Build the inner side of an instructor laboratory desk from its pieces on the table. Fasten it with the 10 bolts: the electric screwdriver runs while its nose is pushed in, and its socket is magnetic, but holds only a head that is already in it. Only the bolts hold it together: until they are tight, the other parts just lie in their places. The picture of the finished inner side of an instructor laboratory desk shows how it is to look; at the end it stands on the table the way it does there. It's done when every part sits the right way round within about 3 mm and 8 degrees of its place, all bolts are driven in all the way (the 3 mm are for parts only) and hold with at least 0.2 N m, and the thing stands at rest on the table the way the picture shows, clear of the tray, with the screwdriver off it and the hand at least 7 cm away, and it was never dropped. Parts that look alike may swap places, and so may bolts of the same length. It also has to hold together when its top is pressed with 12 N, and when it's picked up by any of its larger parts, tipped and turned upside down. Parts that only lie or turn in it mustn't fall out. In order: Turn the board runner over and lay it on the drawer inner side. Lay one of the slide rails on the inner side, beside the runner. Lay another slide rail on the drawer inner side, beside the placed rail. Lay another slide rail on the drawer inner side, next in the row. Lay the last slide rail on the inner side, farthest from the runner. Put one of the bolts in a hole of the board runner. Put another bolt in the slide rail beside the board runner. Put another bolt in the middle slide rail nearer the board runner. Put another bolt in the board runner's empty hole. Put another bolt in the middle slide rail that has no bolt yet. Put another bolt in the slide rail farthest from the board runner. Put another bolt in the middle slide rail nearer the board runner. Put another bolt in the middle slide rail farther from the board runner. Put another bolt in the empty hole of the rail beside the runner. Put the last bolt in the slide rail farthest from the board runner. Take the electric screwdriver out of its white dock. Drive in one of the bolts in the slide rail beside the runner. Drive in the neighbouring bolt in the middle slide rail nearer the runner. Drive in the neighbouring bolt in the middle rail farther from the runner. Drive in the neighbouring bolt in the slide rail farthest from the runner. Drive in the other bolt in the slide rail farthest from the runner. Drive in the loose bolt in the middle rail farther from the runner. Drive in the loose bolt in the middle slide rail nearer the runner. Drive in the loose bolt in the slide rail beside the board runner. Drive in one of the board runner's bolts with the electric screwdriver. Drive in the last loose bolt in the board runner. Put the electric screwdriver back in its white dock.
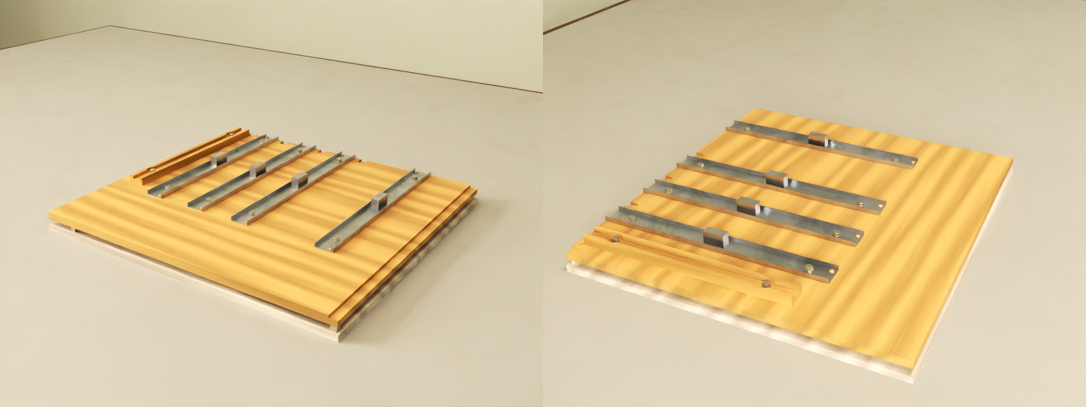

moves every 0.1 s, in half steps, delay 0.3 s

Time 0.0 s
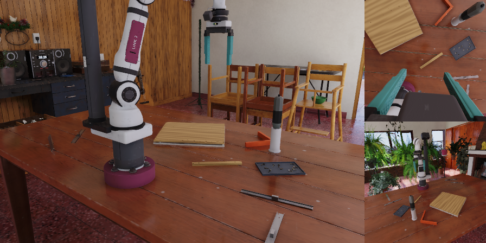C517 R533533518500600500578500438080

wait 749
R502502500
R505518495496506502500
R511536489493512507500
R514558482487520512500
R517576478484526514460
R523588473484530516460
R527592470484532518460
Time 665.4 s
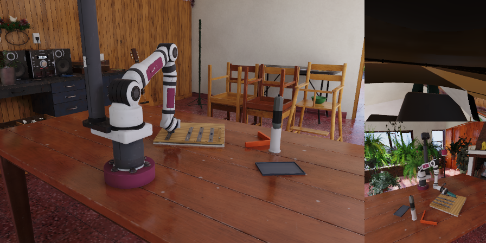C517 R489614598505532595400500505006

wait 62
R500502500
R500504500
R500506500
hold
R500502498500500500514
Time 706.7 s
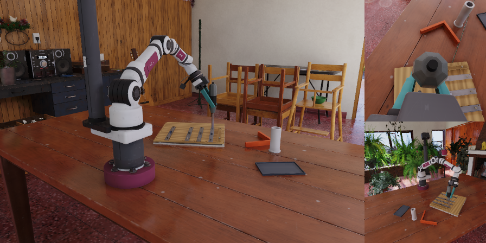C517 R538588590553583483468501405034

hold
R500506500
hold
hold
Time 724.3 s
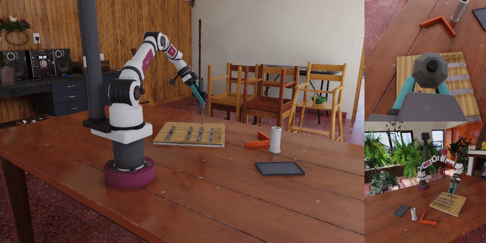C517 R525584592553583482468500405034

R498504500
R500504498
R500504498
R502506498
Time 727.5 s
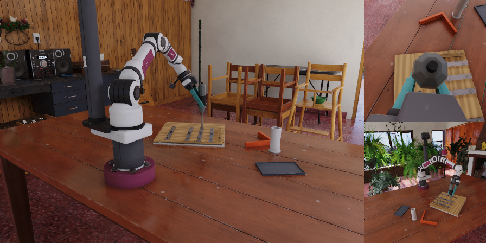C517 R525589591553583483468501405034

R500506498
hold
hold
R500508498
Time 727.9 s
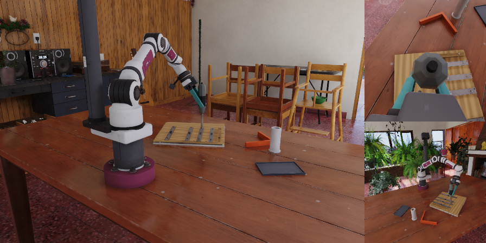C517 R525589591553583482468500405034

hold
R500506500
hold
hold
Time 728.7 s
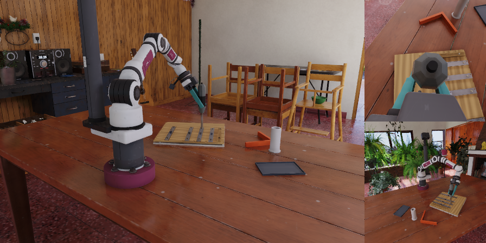C517 R525589591553583482468500405034

hold
hold
hold
hold
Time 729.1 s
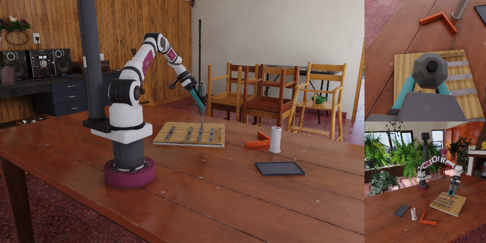C517 R525589591553583483468500405034

R500502498
R500492498
R500482498
R500484498
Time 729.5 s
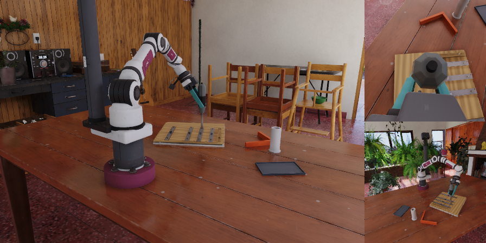C517 R525589591553583483468500405034

hold
hold
hold
hold
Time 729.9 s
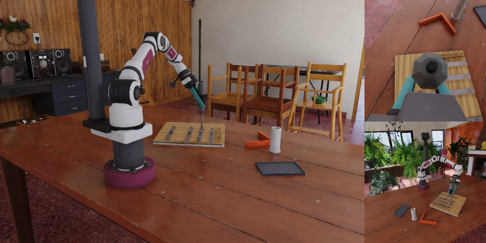C517 R525587591553583483468500405034

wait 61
R496492501
R488482502
R470480506
R449486508
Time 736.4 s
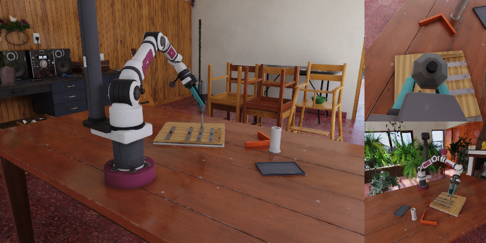C517 R525587591553583482468500405034

R444492507
R454496506
R472496505
R488496503
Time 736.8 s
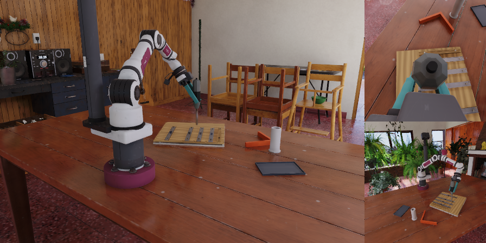C517 R517584592553583483468500405034

hold
hold
hold
hold
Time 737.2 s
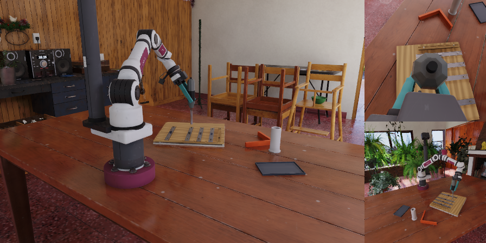C517 R512583593553583482468500405034

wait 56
R500502500
R500508500
R498512500
R498512500
R500510500
R500508500
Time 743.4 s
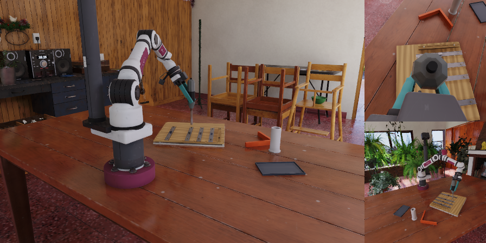C517 R512584593553583482468500405034

R500504502
R500504502
hold
R502504500
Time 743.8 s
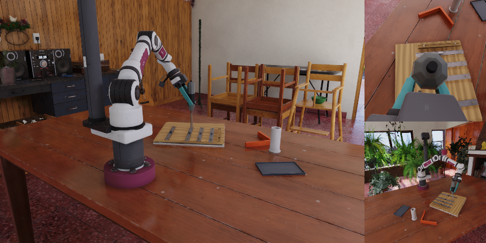C517 R512587593553583482468500405034

R502506500
R500506500
R500506500
R500506500
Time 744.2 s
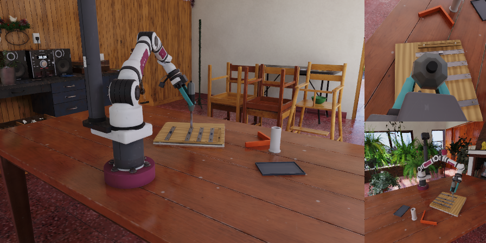C517 R512588593552583482468500405034

R500506500
hold
R500506500
hold
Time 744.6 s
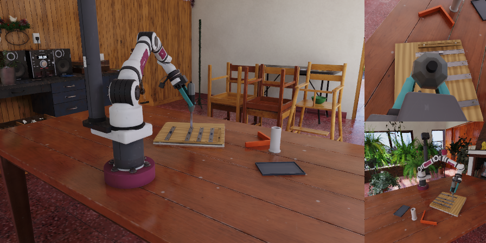C517 R512588593553583482468500405034

hold
hold
hold
hold
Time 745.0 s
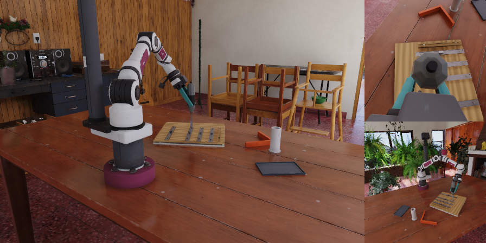C517 R512588593553583482468500405034

hold
hold
hold
R500506500
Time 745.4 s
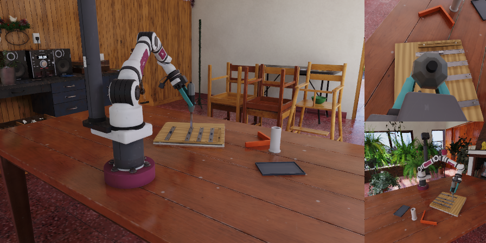C517 R512588593553583482468500405034

hold
hold
R500506500
hold
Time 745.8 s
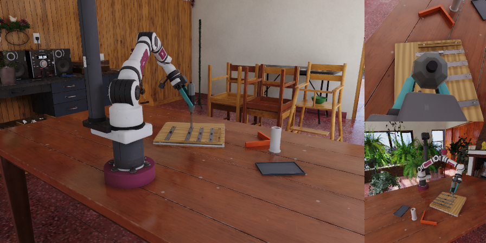C517 R512588593553583482468500405034

R500506500
R500508500
hold
hold
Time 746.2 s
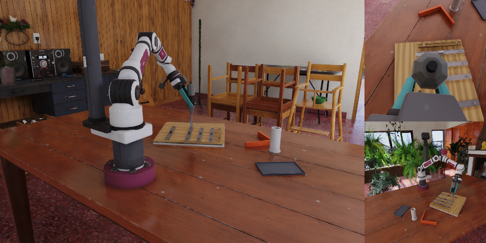C517 R512589593553583482468500405034

hold
hold
hold
R500506498
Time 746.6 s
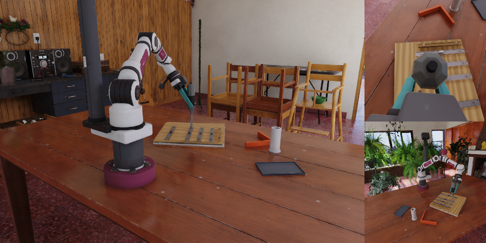C517 R512589593553583482468500405034

hold
R500506500
hold
hold
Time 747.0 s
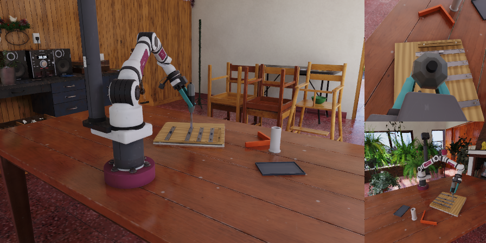C517 R512589593553583482468500405034

hold
hold
hold
hold
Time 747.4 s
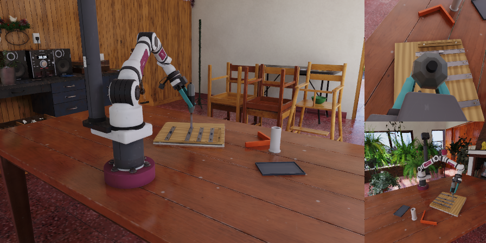C517 R512589593553583482468500405034

hold
hold
hold
hold
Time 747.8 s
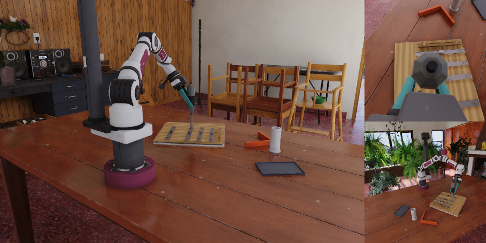C517 R512589593553583482468500405034

hold
hold
hold
hold
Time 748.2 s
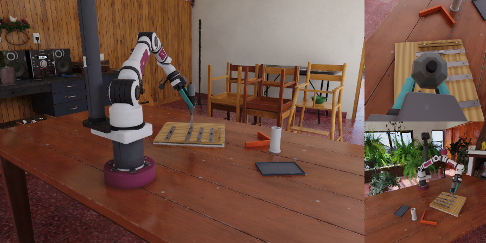C517 R512589593553583482468500405034

R500496500
R500482500
R500482498
hold
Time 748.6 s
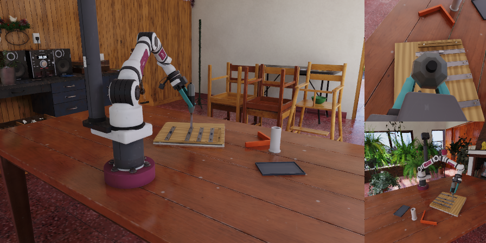C517 R512589593553583482468500405034

hold
hold
hold
hold
